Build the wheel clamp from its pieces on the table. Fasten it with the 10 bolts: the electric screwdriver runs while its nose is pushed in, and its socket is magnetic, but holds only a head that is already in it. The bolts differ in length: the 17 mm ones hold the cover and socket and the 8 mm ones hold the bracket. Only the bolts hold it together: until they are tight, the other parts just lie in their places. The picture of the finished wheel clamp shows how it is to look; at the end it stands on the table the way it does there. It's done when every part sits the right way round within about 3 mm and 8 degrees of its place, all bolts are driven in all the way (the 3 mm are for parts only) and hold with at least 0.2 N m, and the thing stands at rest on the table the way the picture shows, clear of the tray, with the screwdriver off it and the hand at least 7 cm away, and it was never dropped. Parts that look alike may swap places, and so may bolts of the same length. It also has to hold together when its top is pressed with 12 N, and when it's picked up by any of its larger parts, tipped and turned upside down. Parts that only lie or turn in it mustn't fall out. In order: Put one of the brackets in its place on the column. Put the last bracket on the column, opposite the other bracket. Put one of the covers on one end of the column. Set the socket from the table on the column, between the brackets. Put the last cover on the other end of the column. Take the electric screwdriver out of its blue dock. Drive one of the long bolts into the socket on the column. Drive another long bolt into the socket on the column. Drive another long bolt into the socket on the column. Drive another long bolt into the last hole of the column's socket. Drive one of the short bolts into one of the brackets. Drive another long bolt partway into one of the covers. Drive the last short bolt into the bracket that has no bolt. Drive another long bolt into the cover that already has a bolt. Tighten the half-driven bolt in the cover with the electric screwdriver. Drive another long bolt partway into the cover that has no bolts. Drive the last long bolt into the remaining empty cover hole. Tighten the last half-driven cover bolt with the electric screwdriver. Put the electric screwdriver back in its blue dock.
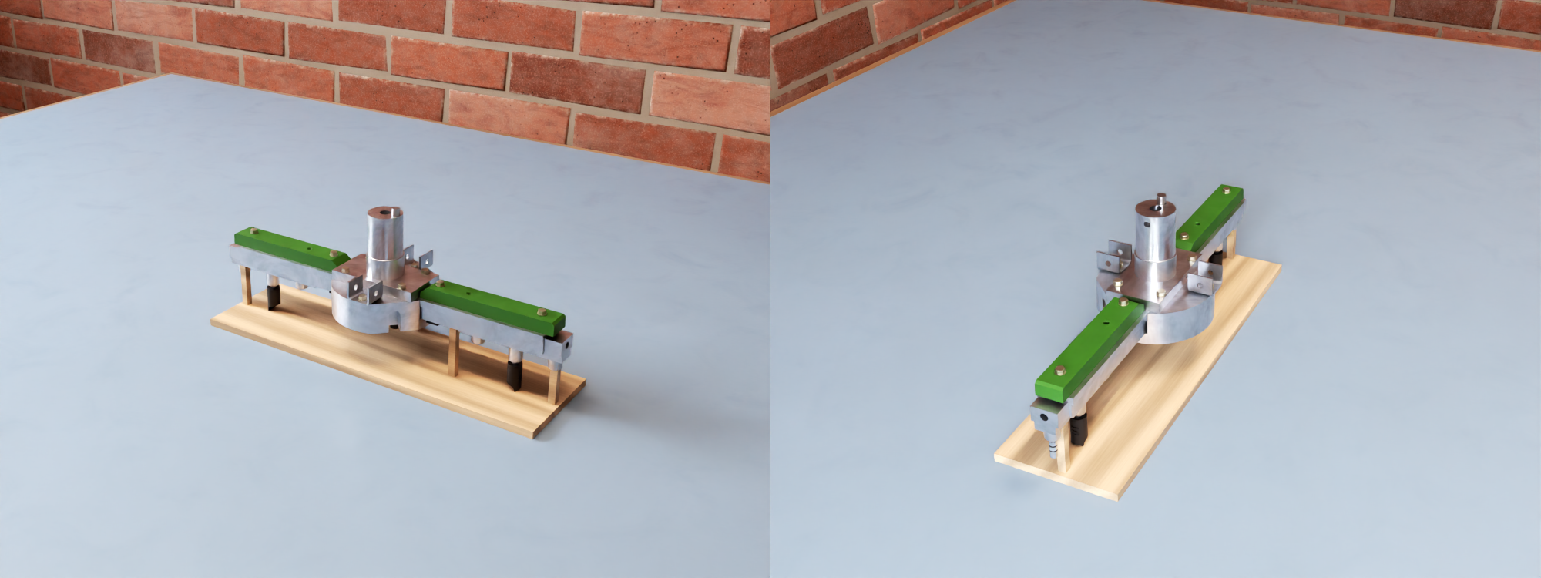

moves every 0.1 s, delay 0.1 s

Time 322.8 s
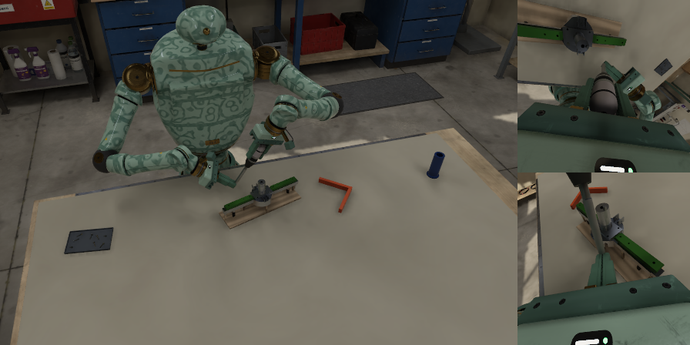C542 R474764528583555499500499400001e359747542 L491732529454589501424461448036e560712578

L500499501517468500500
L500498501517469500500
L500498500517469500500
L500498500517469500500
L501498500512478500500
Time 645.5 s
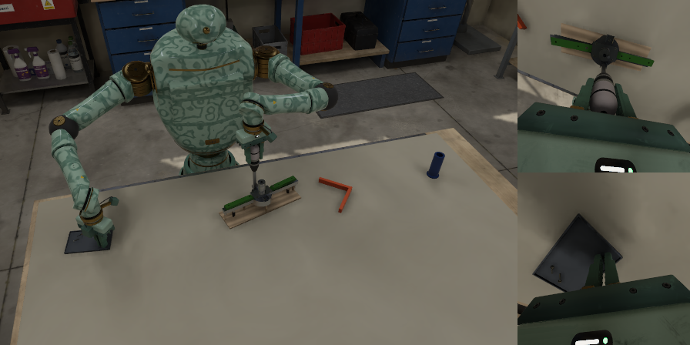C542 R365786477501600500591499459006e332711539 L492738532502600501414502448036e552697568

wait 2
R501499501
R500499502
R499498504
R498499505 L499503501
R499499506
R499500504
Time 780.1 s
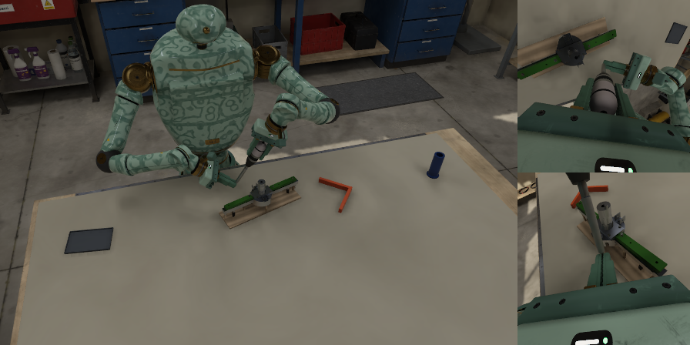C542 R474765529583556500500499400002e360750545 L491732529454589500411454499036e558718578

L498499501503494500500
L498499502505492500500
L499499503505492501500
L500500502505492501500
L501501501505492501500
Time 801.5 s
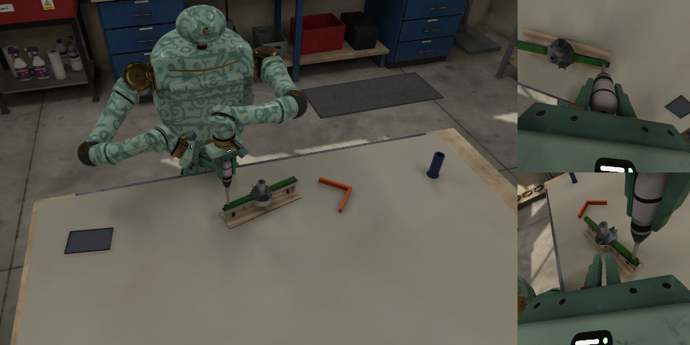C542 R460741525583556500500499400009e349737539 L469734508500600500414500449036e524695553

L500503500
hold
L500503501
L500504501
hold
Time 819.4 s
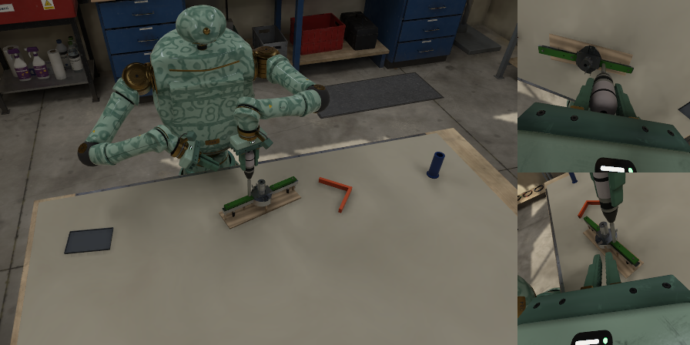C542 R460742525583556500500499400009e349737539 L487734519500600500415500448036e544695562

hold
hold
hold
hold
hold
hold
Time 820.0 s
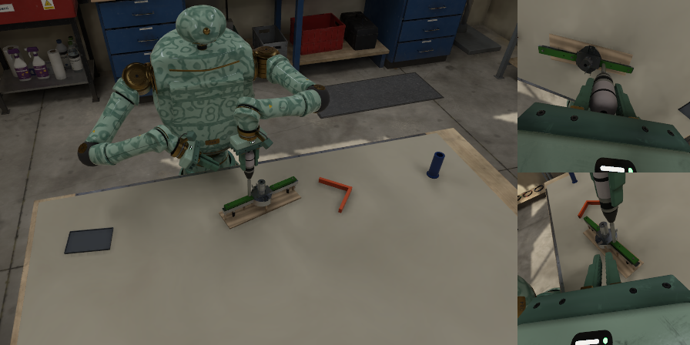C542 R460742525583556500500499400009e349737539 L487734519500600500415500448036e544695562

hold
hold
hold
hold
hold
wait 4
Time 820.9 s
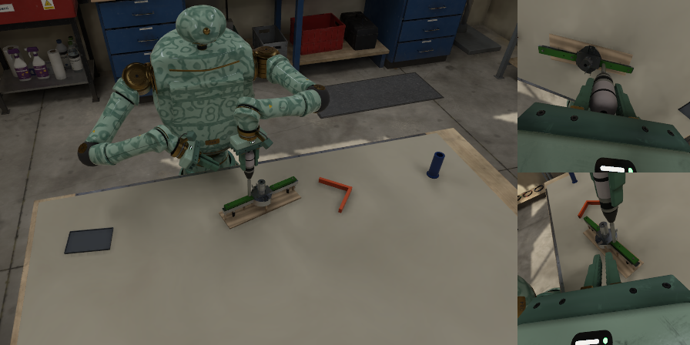C542 R460742525583556500500499400009e349737539 L487734519500600500415500448036e544695562

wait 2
L500500501
L500504501
L500506500
L500505500
hold
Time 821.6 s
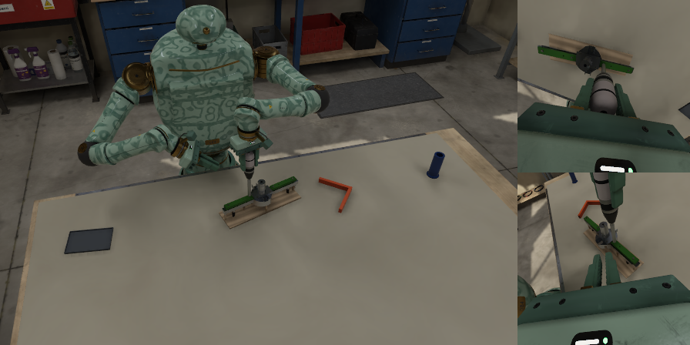C542 R460741525583556499500499400009e349737539 L488735519500600500415500448036e544695562

hold
hold
hold
hold
Le502497501
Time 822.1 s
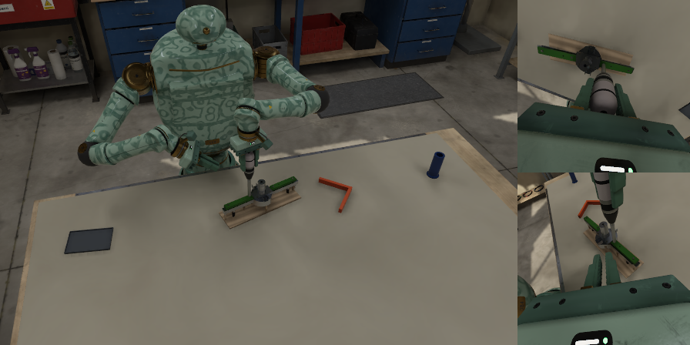C542 R460742525583556500500499400009e349738539 L487735519500600500415500448036e544695562

L500504501
hold
hold
hold
hold
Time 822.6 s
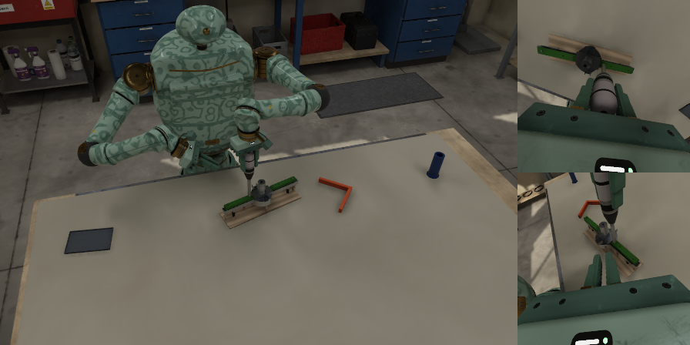C542 R460741525583556500500499400009e349738539 L487735519500600500414500448036e544694562

hold
hold
L500504500
hold
hold
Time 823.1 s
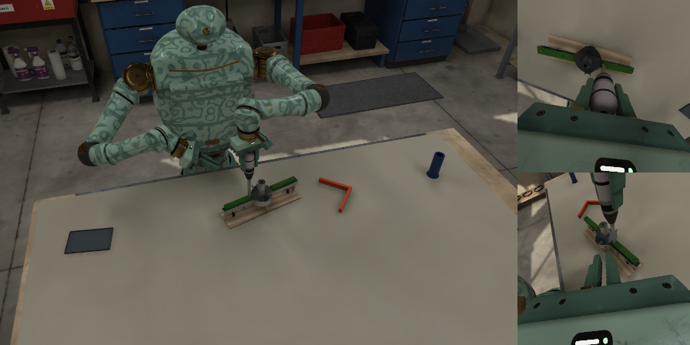C542 R460741525583556499500499400009e349738539 L487735519500600500414500448036e544694562

hold
hold
hold
L500504501
hold
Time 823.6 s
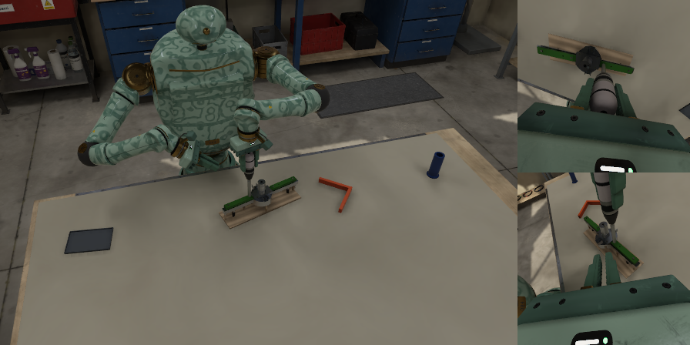C542 R460741525583556499500499400009e349738539 L487736519500600500415500448036e544694562

hold
hold
hold
hold
hold
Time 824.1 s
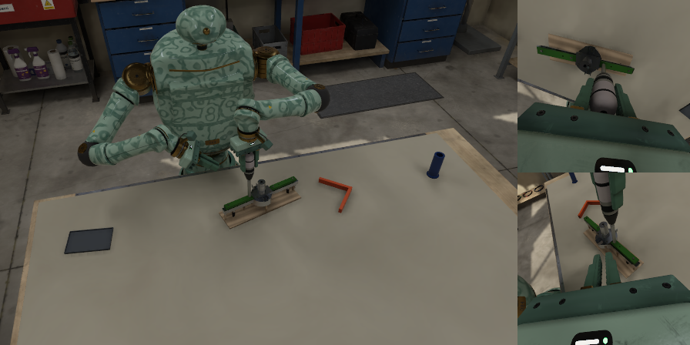C542 R460741525583556500500499400009e349738539 L487736519500600500415500448036e544695562

L500504500
hold
hold
hold
hold
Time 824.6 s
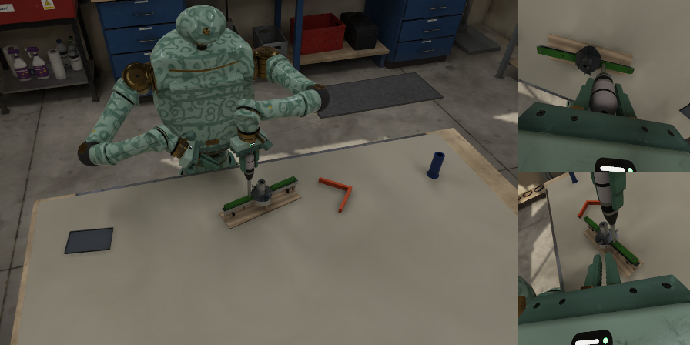C542 R460741525583556499500499400009e349738539 L487736519500600500415500448036e544695562

hold
L500504501
hold
hold
hold
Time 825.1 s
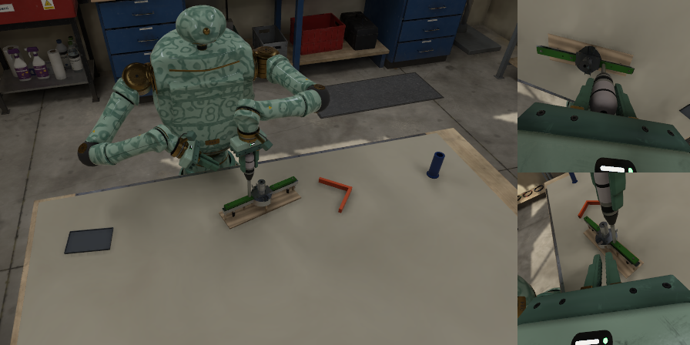C542 R460741525583556499500499400009e349738539 L487736519500600500415500448036e544695562

hold
hold
L500504500
hold
hold
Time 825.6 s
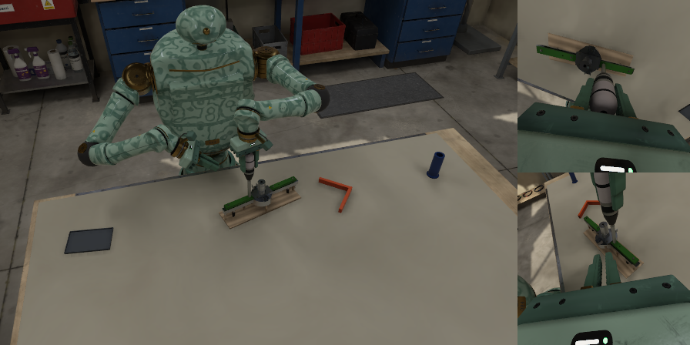C542 R460741525583556499500499400009e349738539 L487736519500600500415500448036e544695562

hold
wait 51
L500501501500497500500
L500498501500493500500
L500489502
L501479502
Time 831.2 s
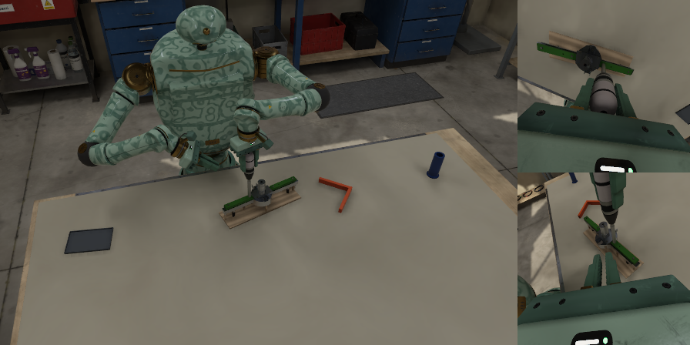C542 R460741525583556500500499400009e349738539 L487736519500600500417501444036e544694562

L501475502500499500500
L501477502
L507474503
L515467504
L525469507
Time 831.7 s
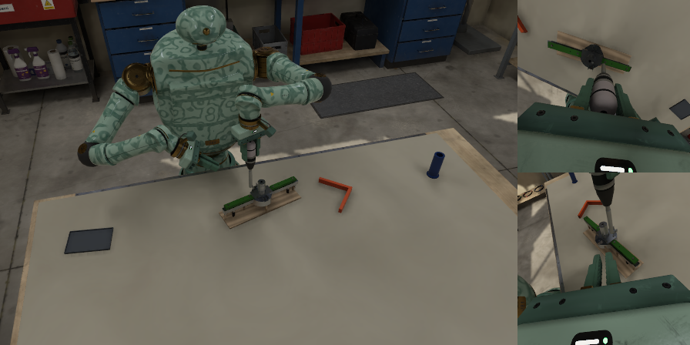C542 R460741525583556500500499400009e349738539 L490723520500600500418501442036e545685563

L531480509
L530500509
L525516507
L516520504
L506514502
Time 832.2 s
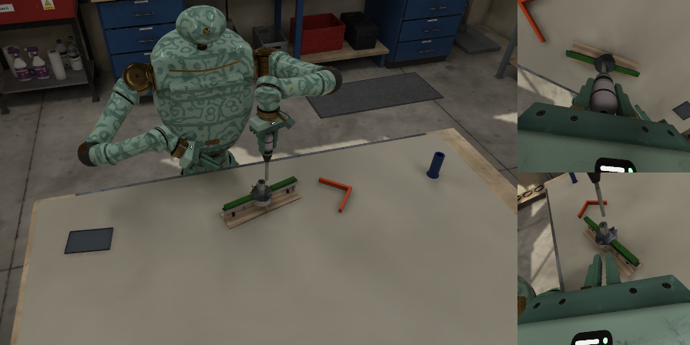C542 R460742525583556500500499400009e349738539 L504721523500600500418500442036e554682571

L500506501
hold
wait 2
L500499500
B500503500
L500499501 B500512500
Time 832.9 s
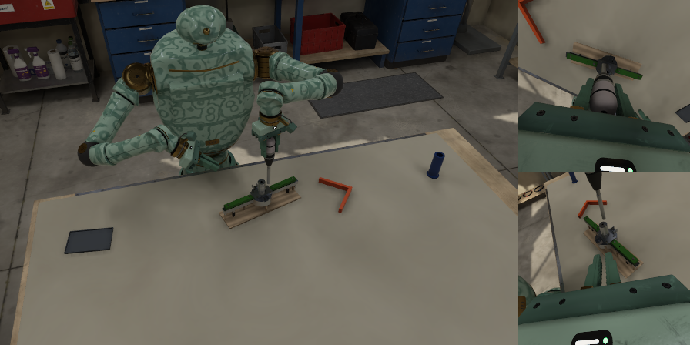C542 R460741525583556500500499400009e349738539 L504724523500600501418501442036e556686572

B500524500
B500535501
B500545501
B501553500
B501558500
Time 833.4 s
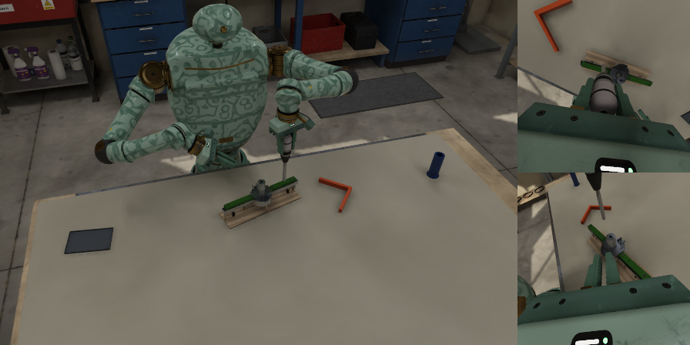C542 R476741530583556500500499400009e363738543 L521724528500600500418501442036e569686576

B501560501
B500559501
B500556501
B500550500
B501542500
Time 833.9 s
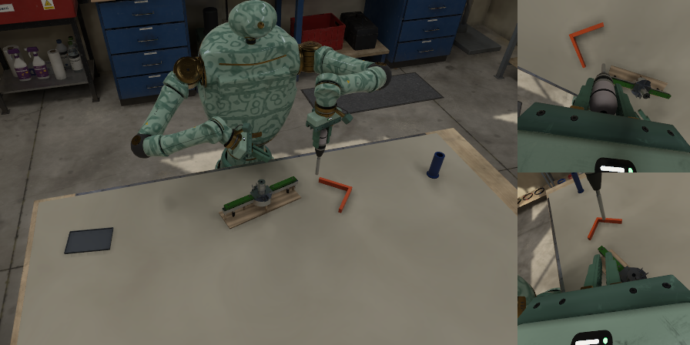C542 R506741538583556500500499400009e392738551 L550724537500600500419500442036e599686584

B501531501
B500520501
hold
hold
hold
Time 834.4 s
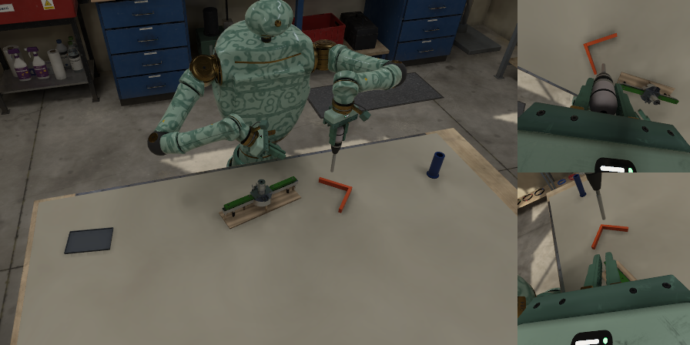C542 R517741542583556500501499400009e406738554 L562724540500600500419500442036e613686588

hold
hold
hold
hold
hold
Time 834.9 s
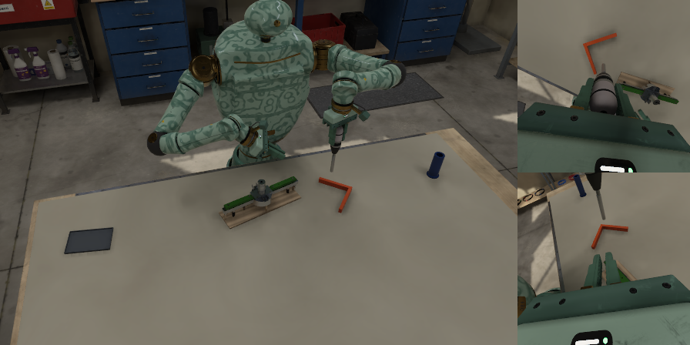C542 R517741541583556500501499400009e406738554 L562724540500600500419501442036e613686588

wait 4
L501498501
L510498503500497500500
L521498505500493500500
L534497509500488500500
L544496512500485500500
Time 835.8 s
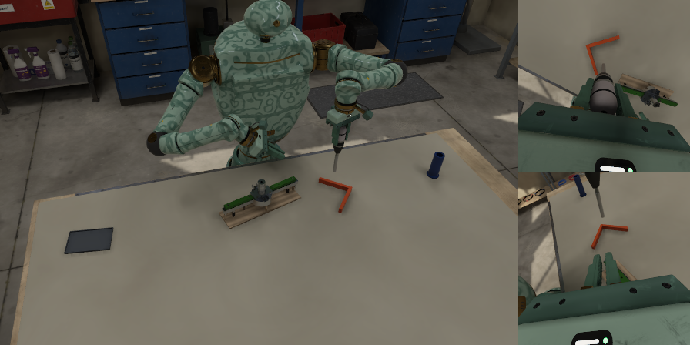C542 R517742541583556500501499400009e406738554 L566724540500600501421501438036e615686591

L550495514500483500500
L552494515500483500500
L552494516500483500500
L553494517500482499500
L555496516501482499500
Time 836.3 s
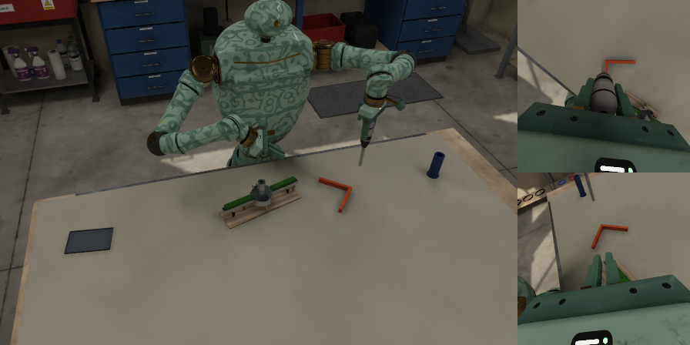C542 R517741541583556500501499400009e406738554 L591722547500600500443500418036e627685608

L555497514501483500500
L554497514500483500500
L553495515500482499500
L553494516500482499500
L553494516500482500500
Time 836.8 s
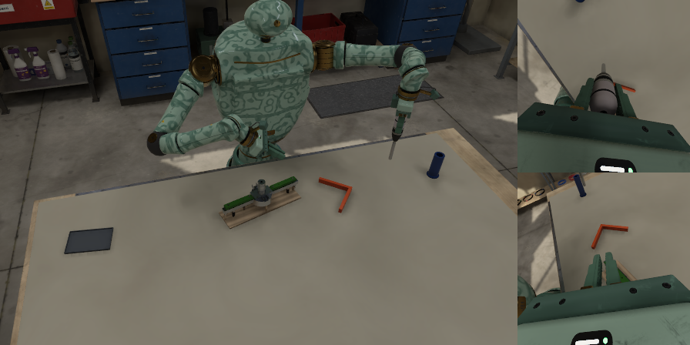C542 R517742541583556500501499400009e406738554 L617721554500600501469500405036e633686624

L554495517500483500500
L554495517500483499500
L554495517500482499500
L554495516500482499500
L550497515500484499500
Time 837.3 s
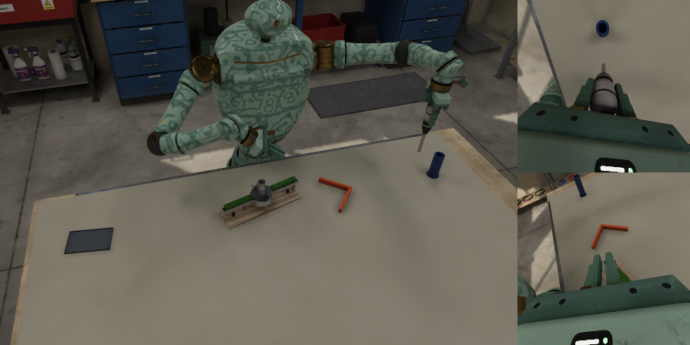C542 R517741541583556500501499400009e406738554 L646719563499600501501501400036e635686631

L543500514500485499500
L531506510500489499500
L519511506500494499500
L508511502
L501508500
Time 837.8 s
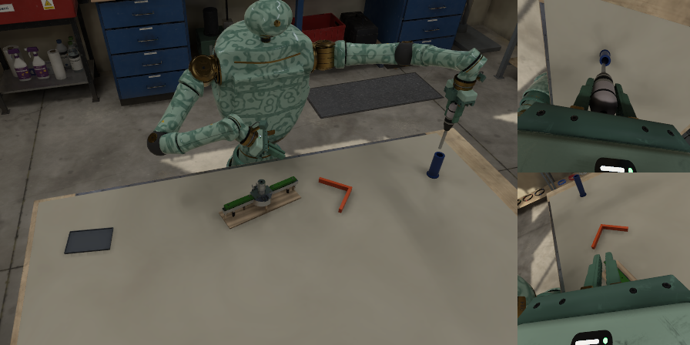C542 R517741541583556500501499400009e406738554 L669721570499600501527501404036e635687631

L498503499
hold
hold
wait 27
L500499501
L501502500
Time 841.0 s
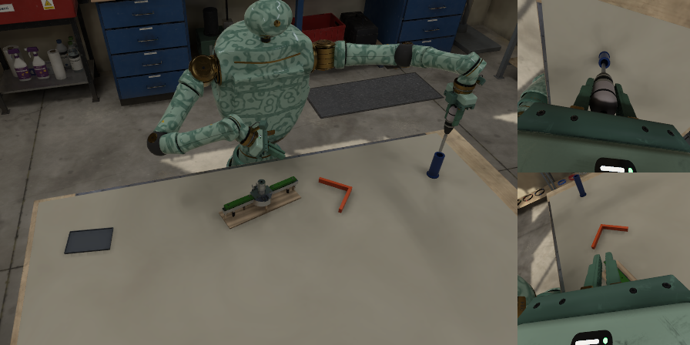C542 R517742541583556500501499400009e406738554 L669724570500600501527501404036e635689631

L501507499
L501513499500499500500
L501518500
L500523500
L499526500
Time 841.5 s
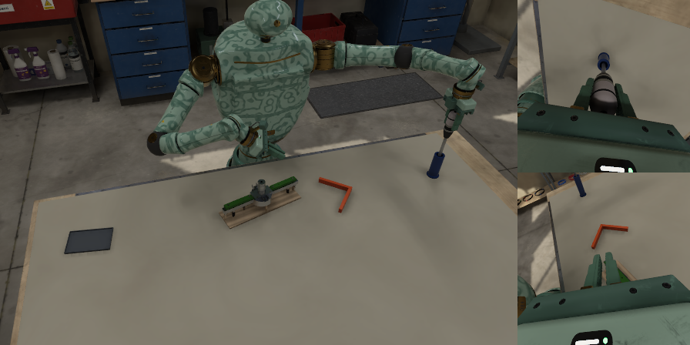C542 R517742541583556500501499400009e406738554 L670729569500600501528501404036e635691631

L498526501
L498526502
L499526503
L500523503
L500516501
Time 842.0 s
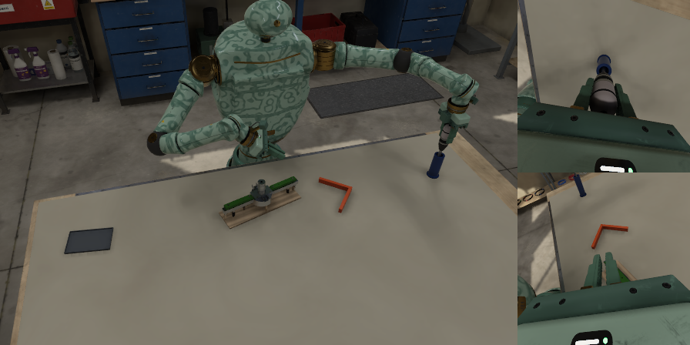C542 R517741541583556500501499400009e406738554 L669745570500600501528501404036e636696634

L500508500
hold
L499499501
hold
hold
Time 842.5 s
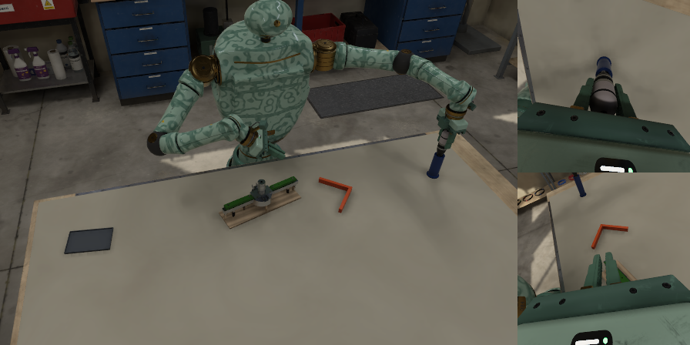C542 R517741541583556500501499400009e406738554 L669750570500600501528501404036e636698634

hold
L500500500
L500502500
L500503499
L500502499
L500502499
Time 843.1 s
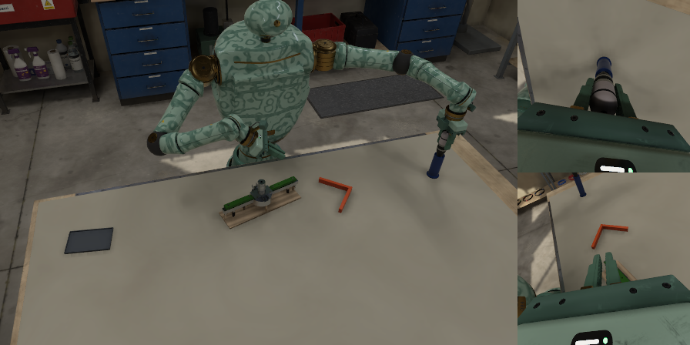C542 R517742541583556500501499400009e406738554 L670751570500600501528501404036e636698634

L499501500
L499501500
L500498500
hold
hold
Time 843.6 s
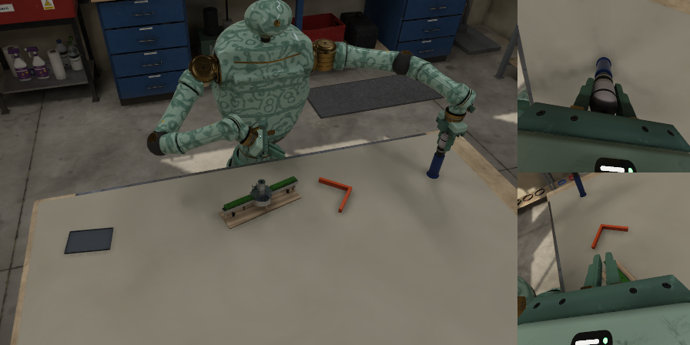C542 R517741541583556500501499400009e406738554 L670752570500600501528501404036e635698633

hold
hold
hold
L499499499499500500526
hold
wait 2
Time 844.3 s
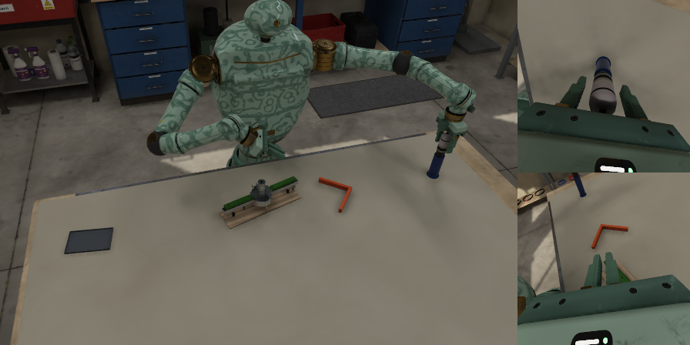C542 R517741541583556500501499400009e406738554 L669752569500600501528501404062e635698633

hold
L500495501
L500487501
L500475501
L499464502
L499459501
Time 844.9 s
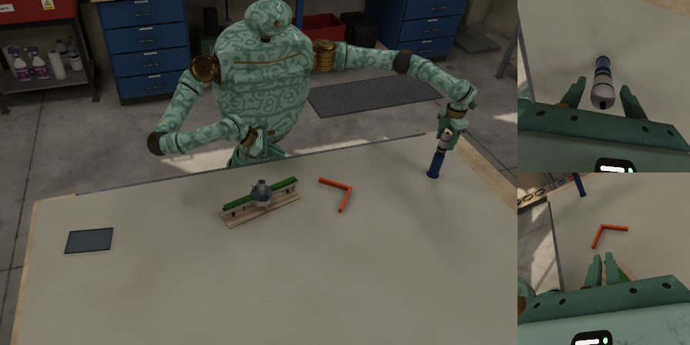C542 R517742541583556500501499400009e406738554 L670747569500600500528500404062e636697633

L500461499
L500469499
L500480500
L500489501
hold
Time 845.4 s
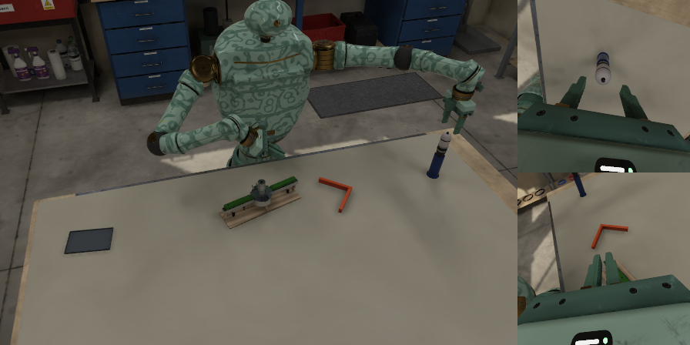C542 R517742541583556500501499400009e406738554 L670729569500600500528500404062e635692631

hold
hold
hold
hold
R501495496
R502490491
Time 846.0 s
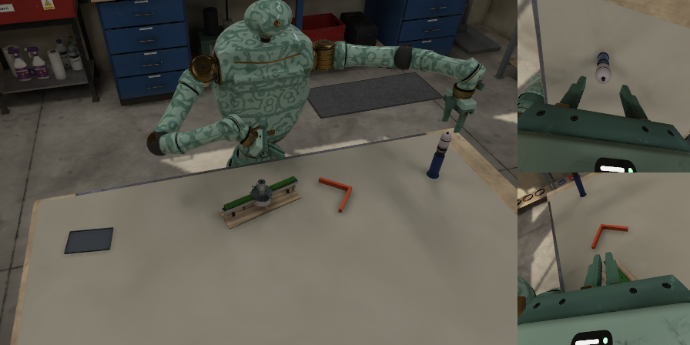C542 R517741541583556500501499400009e406738554 L670728569500600501528501404062e635691631

R504483485
R505477480
R505479481
R504486487
R502493494
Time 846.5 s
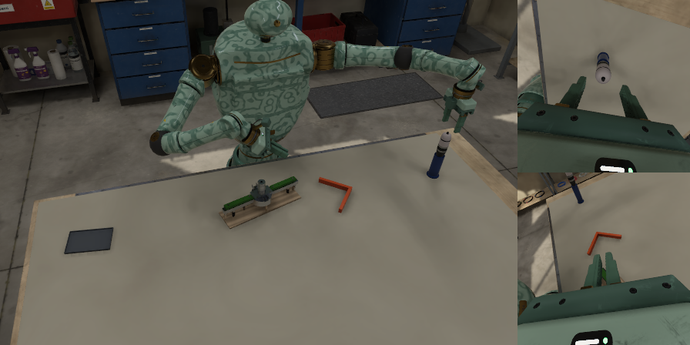C542 R519732533583556500501499400009e410733549 L670728569500600501528501404062e635691631

hold
hold
hold
hold
hold
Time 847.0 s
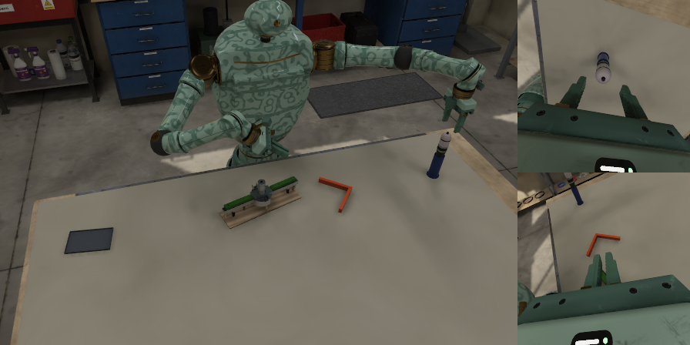C542 R520731532583556500501499400009e411732548 L670728569500600501528501404062e635691631

hold
hold
hold
hold
hold
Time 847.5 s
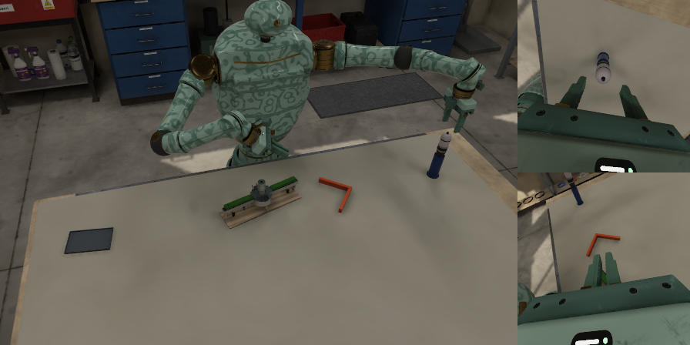C542 R520731532583556500501499400009e411732548 L670728569500600501528501404062e635691631

done
